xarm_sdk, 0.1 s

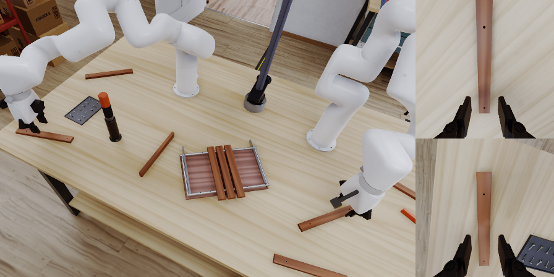R 587 -688 74, 0 0 -100, -96 -28 0, 44. L 377 448 74, -1 0 -100, -70 -71 1, 44. Camera 958 134 887, -59 -21 -78, -42 90 8
right.set_servo_cartesian([587.0, -687.6, 74.3, 179.8, 0.2, -73.8])
right.set_gripper_position(416)
left.set_servo_cartesian([377.2, 448.5, 74.2, 179.7, 0.1, -44.8])
left.set_gripper_position(416)

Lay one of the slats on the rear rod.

right.set_servo_cartesian([587.9, -685.6, 51.3, 180.0, 0.0, -73.8])
left.set_servo_cartesian([377.3, 449.8, 52.2, 179.9, 0.1, -44.7])
